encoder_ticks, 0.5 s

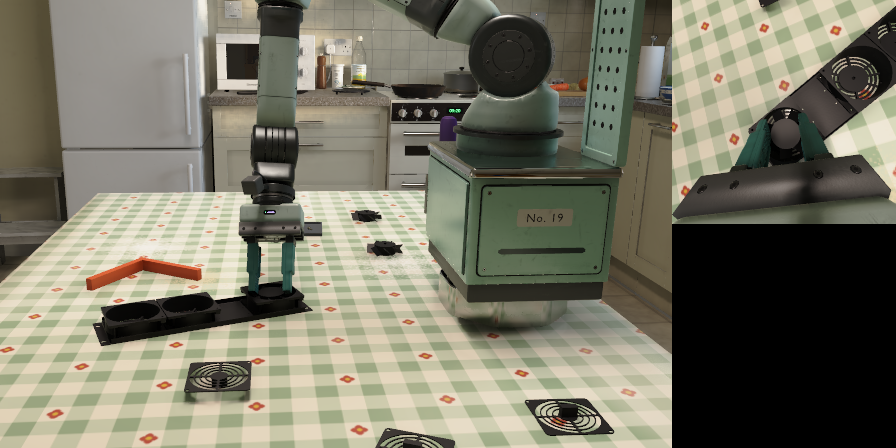R joints 25 57 12 124 70 21 12, 361 -7 38, 4 50 -86, 99 -16 -5, 40. Camera 362 1009 400, -10 -96 -25, -100 10 1
2335,2695,2186,3456,2843,2284,2187,40

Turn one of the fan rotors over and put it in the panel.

2465,2725,2322,3498,3001,2151,1954,35
